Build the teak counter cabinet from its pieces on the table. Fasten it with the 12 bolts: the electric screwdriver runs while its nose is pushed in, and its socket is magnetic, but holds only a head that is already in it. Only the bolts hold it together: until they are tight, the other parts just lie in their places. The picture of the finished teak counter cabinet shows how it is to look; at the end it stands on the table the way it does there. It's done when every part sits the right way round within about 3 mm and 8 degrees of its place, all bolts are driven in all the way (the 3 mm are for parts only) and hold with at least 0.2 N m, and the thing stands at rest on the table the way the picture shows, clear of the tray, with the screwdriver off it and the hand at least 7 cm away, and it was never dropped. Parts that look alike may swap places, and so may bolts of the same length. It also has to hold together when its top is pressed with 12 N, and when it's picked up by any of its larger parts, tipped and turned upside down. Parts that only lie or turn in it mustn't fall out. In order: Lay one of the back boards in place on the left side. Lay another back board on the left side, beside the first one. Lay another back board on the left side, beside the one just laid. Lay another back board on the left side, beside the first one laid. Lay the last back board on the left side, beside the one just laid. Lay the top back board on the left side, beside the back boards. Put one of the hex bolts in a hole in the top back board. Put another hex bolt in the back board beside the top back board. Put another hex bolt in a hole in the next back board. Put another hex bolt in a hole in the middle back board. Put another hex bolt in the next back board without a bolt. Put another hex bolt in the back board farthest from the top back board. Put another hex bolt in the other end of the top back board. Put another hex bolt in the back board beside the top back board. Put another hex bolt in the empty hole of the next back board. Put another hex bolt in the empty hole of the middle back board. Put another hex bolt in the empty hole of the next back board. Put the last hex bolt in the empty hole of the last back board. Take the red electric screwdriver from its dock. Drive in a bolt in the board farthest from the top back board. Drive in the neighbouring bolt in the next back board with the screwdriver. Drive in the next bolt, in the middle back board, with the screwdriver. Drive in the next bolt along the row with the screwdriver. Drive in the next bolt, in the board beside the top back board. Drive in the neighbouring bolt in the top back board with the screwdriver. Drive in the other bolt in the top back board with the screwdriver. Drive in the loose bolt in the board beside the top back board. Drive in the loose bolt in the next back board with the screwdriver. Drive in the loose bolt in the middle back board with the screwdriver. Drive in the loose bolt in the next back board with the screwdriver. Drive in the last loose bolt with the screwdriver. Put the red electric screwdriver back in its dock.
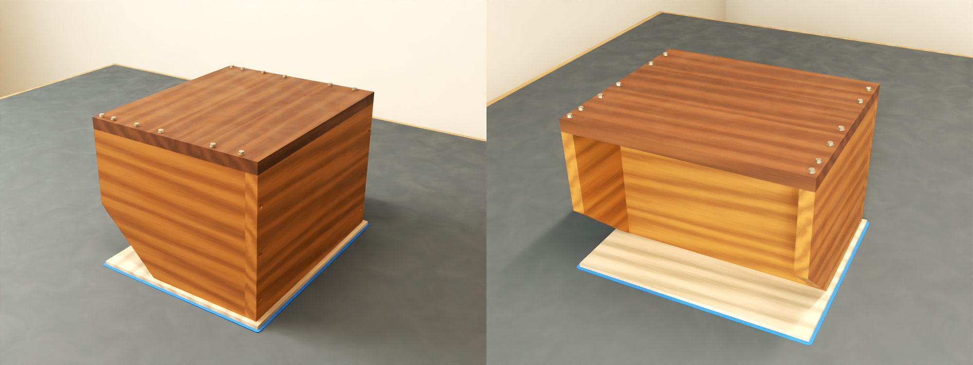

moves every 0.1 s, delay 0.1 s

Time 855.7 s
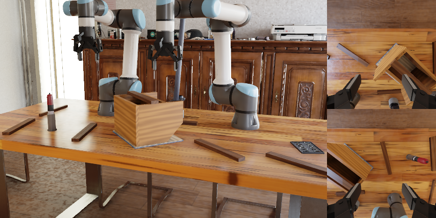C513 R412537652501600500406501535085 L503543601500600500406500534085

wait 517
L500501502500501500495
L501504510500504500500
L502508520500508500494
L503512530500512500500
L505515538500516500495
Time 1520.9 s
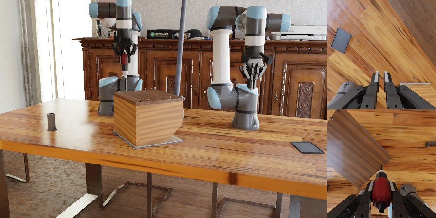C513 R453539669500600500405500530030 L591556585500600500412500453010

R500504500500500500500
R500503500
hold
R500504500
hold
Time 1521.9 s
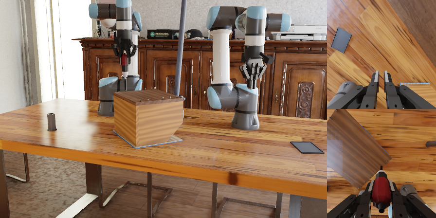C513 R453540669500600500405500530030 L591556585500600500412500453010

hold
R500504501
hold
hold
R500503500
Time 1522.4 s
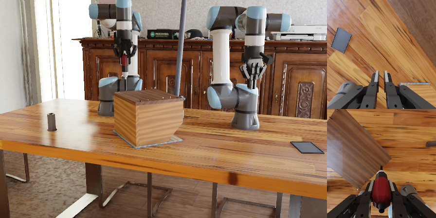C513 R453541669500600499405500530030 L591556585500600500412500453010

hold
hold
hold
hold
hold
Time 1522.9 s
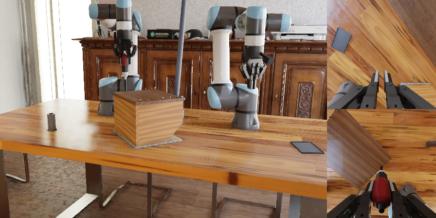C513 R453541669500600500405500530030 L591556585500600500412500453010

hold
R500504500
hold
R500504500
hold
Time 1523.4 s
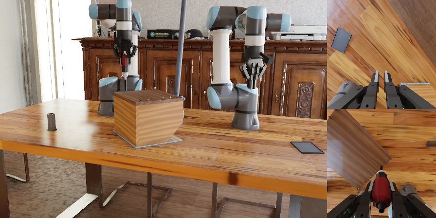C513 R453541669500600500405500530030 L591556585500600500412500453010

hold
R500504500
hold
hold
hold
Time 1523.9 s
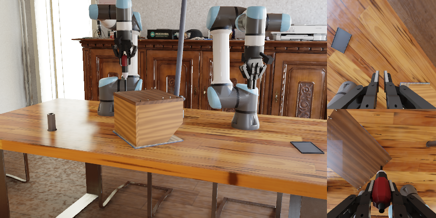C513 R453541669500600500405500530030 L591556585500600500412500453010

R500504500
hold
hold
hold
R500504500
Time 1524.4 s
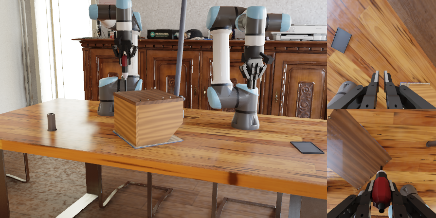C513 R453542669500600500405500530030 L591556585500600500412500453010

hold
hold
hold
R500504500
hold
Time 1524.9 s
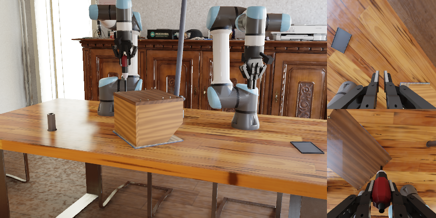C513 R453542669500600500405500530030 L591556585500600500412500453010

R500504500
hold
hold
R500504500
hold
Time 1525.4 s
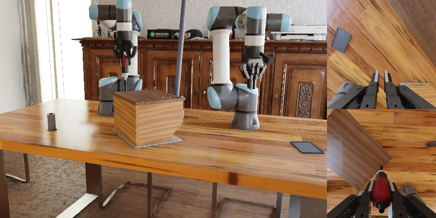C513 R453542669500600500405500530030 L591556585500600500412500453010

hold
hold
hold
hold
hold
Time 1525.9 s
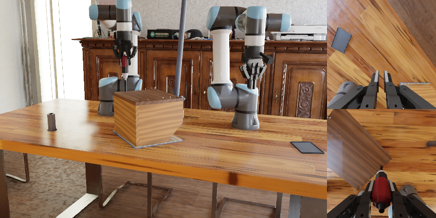C513 R453542669500600500405500530030 L591556585500600500412500453010

hold
hold
hold
hold
hold
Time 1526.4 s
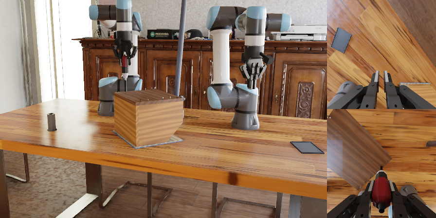C513 R453542669500600500405500530030 L591556585500600500412500453010

hold
hold
hold
hold
hold
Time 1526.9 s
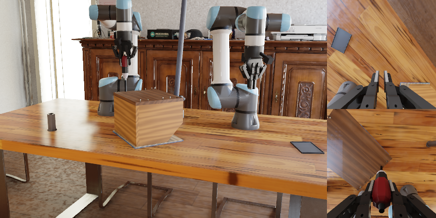C513 R453542669500600500405500530030 L591556585500600500412500453010

hold
hold
hold
hold
hold
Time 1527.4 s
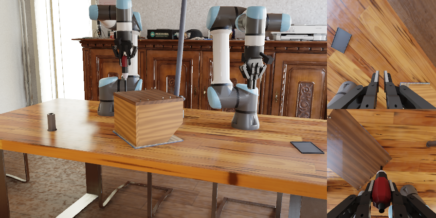C513 R453542669500600500405500530030 L591556585500600500412500453010

hold
hold
hold
hold
hold
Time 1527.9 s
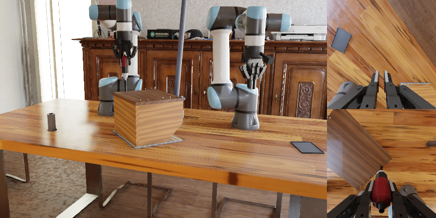C513 R453542669500600500405500530030 L591556585500600500412500453010

hold
hold
hold
hold
hold
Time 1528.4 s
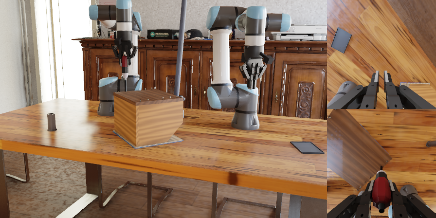C513 R453542669500600500405500530030 L591556585500600500412500453010

hold
hold
hold
hold
hold
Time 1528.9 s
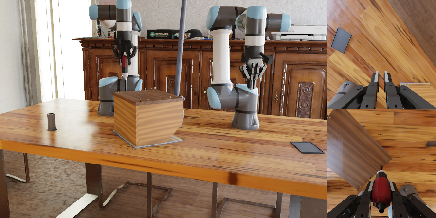C513 R453542669500600500405500530030 L591556585500600500412500453010

hold
hold
hold
hold
hold
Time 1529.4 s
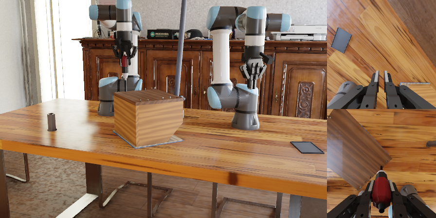C513 R453542669500600500405500530030 L591556585500600500412500453010

hold
hold
hold
hold
hold
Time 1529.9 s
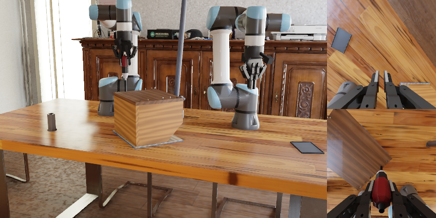C513 R453542669500600500405500530030 L591556585500600500412500453010

hold
hold
hold
hold
hold
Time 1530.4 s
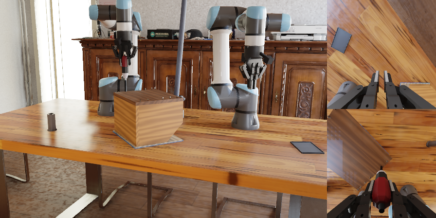C513 R453542669500600500405500530030 L591556585500600500412500453010

hold
hold
hold
hold
hold
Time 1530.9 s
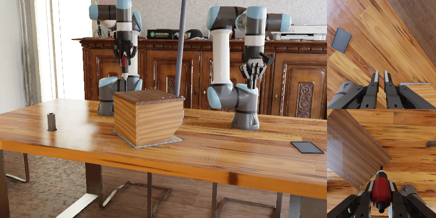C513 R453542669500600500405500530030 L591556585500600500412500453010

hold
hold
hold
hold
hold
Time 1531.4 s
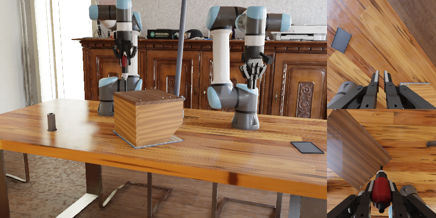C513 R453542669500600500405500530030 L591556585500600500412500453010

hold
hold
hold
hold
R500502500
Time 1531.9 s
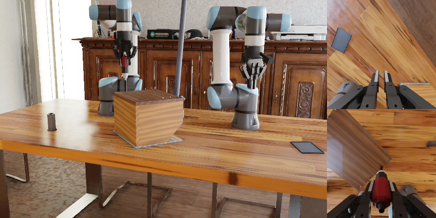C513 R453542669500600500405500530030 L591556585500600500412500453010

R500495500
R500489500
R503485502
R507483504
R517487508
